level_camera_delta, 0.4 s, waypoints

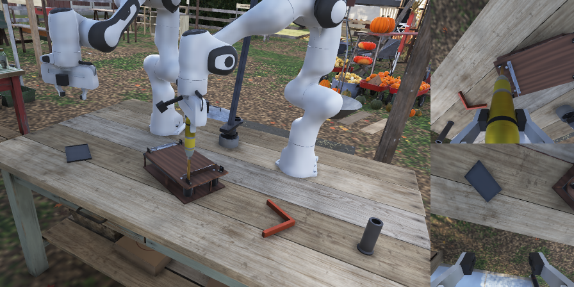R -493 343 1041, 0 100 0, 98 0 -21, 70. L -50 361 873, 0 100 -1, -34 1 94, 33. Camera 648, 3 43 90, 100 -8 0

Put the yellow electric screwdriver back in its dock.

R500500500 L501495500500500500467
